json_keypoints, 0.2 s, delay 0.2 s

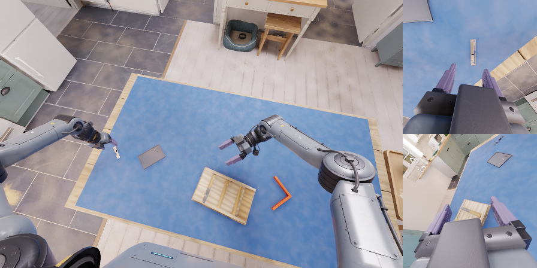R 410 -65 202, -57 73 -38, 80 38 -47, 94. L 355 587 93, 0 0 -100, -51 86 0, 62. Base. Camera 215 12 933, 35 8 -93, 21 -98 0
{"right": {"points": [478.9, -152.1, 247.8, 364.9, -86.7, 228.4, 456.0, -43.2, 175.3]}, "left": {"points": [354.7, 587.1, 213.1, 334.5, 622.4, 93.0, 376.0, 551.4, 93.3]}, "base": [0.0, 0.0, 0.000]}

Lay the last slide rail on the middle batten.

{"left": {"points": [345.1, 589.8, 213.2, 317.6, 619.8, 93.1, 373.7, 559.6, 93.3]}, "base": [-0.3, 0.0, 0.000]}
